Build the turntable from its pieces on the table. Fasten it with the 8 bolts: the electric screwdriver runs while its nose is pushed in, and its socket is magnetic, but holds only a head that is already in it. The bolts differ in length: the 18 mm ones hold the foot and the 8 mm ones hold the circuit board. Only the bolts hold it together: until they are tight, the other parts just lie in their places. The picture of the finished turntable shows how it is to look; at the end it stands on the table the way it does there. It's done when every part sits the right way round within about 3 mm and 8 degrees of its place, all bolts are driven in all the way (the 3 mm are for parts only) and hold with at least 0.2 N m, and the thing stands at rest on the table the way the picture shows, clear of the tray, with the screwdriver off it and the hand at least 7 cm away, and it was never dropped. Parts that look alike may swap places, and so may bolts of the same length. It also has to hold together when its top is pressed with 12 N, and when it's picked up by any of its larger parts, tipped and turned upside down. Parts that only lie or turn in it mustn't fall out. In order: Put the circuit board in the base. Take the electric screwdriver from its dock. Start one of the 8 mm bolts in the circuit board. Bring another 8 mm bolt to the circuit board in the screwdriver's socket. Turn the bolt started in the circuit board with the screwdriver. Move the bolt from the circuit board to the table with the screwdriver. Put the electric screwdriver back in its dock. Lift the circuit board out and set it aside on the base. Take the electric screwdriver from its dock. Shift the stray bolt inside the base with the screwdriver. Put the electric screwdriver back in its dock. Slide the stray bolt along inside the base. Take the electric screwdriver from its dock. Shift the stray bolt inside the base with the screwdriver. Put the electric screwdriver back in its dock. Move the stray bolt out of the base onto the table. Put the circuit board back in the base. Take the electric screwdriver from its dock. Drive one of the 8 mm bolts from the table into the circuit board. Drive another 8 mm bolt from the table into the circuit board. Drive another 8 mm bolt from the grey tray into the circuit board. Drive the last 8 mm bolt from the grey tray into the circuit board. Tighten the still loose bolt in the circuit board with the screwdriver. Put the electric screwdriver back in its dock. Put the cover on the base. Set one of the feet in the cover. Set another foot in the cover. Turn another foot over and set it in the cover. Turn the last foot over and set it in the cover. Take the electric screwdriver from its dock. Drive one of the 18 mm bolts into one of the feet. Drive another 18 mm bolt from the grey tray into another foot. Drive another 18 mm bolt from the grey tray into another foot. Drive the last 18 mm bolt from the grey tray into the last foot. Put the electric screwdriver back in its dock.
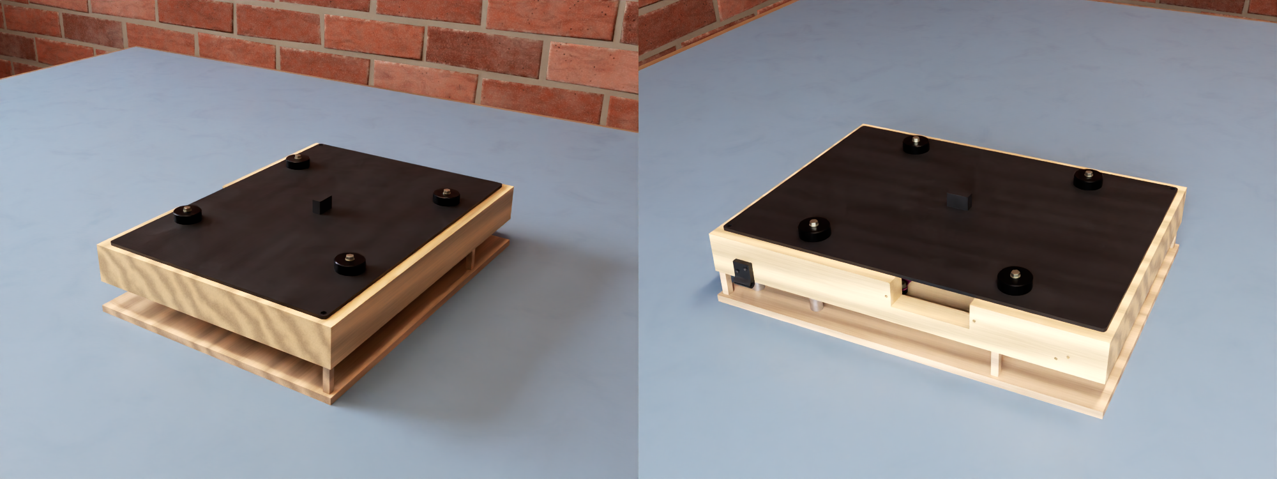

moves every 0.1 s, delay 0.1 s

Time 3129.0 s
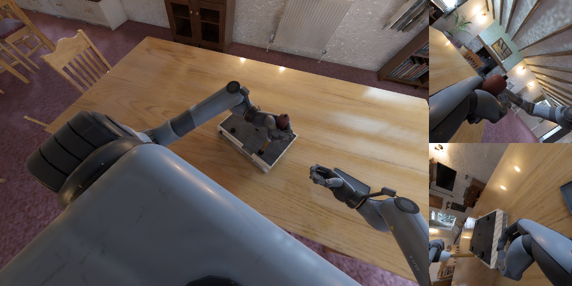C562 R590635290405500532527555579000t517539608i524550609m506544572r487541564e603586176 L551594300510498401401501490000t538442605i524463570m506464570r488468564e442609305 E535562

Li500491486m501492489r500490491
Li500491486m501492489r500490491
Li500491486m501492489r500490491
Li500491486m501492489r500490491
Li500491486m501492489r500490491
Li500491486m501492489r500490491
Li500491486m501492489r500490491
Li500491486m501492488r500490491
Li500491486m501492488r500490490
Li500491486m501492489r500490490
Li500491486m501492489r500490490
Li500491486m501492489r500490491
Li500491486m501492489r500490491
Li500491486m501492489r500490491
Li500491486m501492489r500490491
Li500491486m501492488r500490491
Li500491486m501492488r500490491
Li500491486m501492489r500490491
Li500491486m501492489r500490491
Li500491486m501492489r500490491
Li500491486m501492488r500490490
Li500491486m501492488r500490490
Li500491486m501492489r500490490
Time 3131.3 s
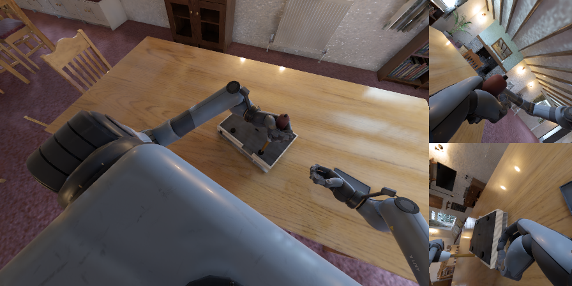C562 R590635290405500532527555579000t517539608i524550609m506544572r487541564e603586176 L551594300510498401401501490000t538442605i524463570m506464570r488468564e442609305 E535562

Li500491486m501492489r500490491
Li500491486m501492489r500490491
Li500491486m501492489r500490491
Li500491486m501492489r500490491
Li500491486m501492489r500490491
Li500491486m501492489r500490491
Li500491486m501492489r500490491
Li500491486m501492489r500490491
Li500491486m501492489r500490491
Li500491486m501492488r500490490
Li500491486m501492488r500490490
Li500491486m501492489r500490490
Li500491486m501492489r500490491
Li500491486m501492489r500490491
Li500491486m501492489r500490491
Li500491486m501492489r500490491
Li500491486m501492489r500490491
Li500491486m501492489r500490491
Li500491486m501492489r500490491
Li500491486m501492489r500490491
Li500491486m501492488r500490491
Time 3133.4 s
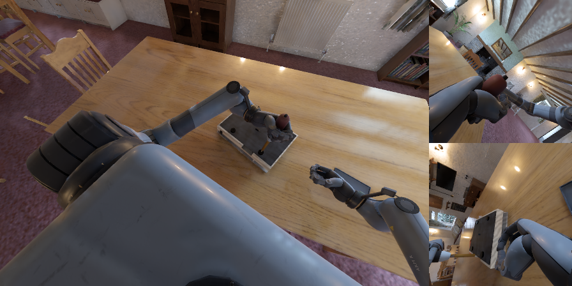C562 R590635290405500532527555579000t517539608i524550609m506544572r487541564e603586176 L551594300510498401401501490000t538442605i524463570m506464570r488468564e442609305 E535562

Li500491486m501492488r500490490
Li500491486m501492489r500490490
Li500491486m501492489r500490490
Li500491486m501492489r500490491
Li500491486m501492489r500490491
Li500491486m501492489r500490491
Li500491486m501492489r500490491
Li500491486m501492488r500490491
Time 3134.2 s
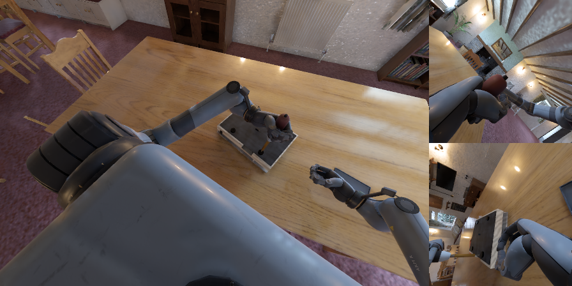C562 R590635290405500532527555579000t517539608i524550609m506544572r487541564e603586176 L551594300510498401401501490000t538442605i524463570m506464570r488468564e442609305 E535562

Li500491486m501492488r500490491
Li500491486m501492489r500490491
Li500491486m501492489r500490491
Li500491486m501492489r500490491
Li500491486m501492488r500490490
Li500491486m501492488r500490490
Li500491486m501492489r500490490
Li500491486m501492489r500490491
Li500491486m501492489r500490491
